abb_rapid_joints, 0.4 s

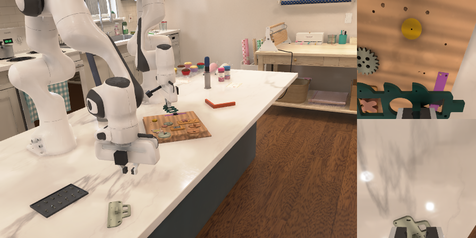R joints -14 22 -1 131 2 28 -121, 571 -500 86, 0 1 -100, 97 24 0, 20. L joints 44 5 -1 159 0 17 -86, 339 93 91, 0 0 -100, -77 64 0, 7. Camera 1167 -1151 567, -50 80 -35, 86 51 -6
T_ROB_R: MoveAbsJ [-13.9,21.7,-1.3,131.0,1.8,27.7,-120.8], vmax, fine, tool0;
T_ROB_R: g_MoveTo 19.5;
T_ROB_L: MoveAbsJ [44.3,4.7,-0.5,158.5,-0.1,16.8,-85.9], vmax, fine, tool0;
T_ROB_L: g_MoveTo 6.6;

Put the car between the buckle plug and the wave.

T_ROB_R: MoveAbsJ [-24.9,27.8,1.8,121.4,-1.2,31.0,-147.7], vmax, fine, tool0;
T_ROB_L: MoveAbsJ [49.0,6.3,4.7,158.0,-1.2,15.7,-82.7], vmax, fine, tool0;
T_ROB_L: g_MoveTo 0.0;
